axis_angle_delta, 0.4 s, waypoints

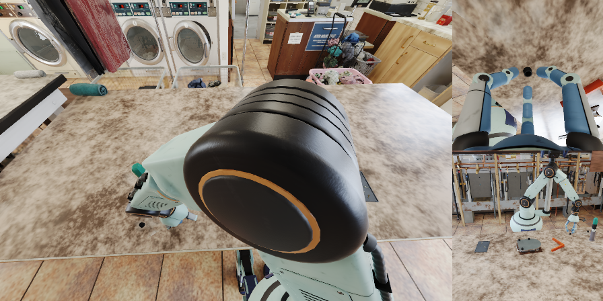R 225 355 36, 11 -14 -98, 65 -74 18, 36, tips 0 -26 147, 23 13 147, -22 13 147. Base. Camera 57 207 639, 62 -3 -78, -4 -100 0

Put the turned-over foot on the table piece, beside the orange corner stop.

position: 0.6 -0.7 0.7; rotation: 0.75 0.66 0.00 10.0; gripper: 3.6; thumb: 0.0 0.0 0.0; index: 0.0 0.0 0.0; middle: 0.0 -0.1 0.0
base: 0.0 0.0 0.0
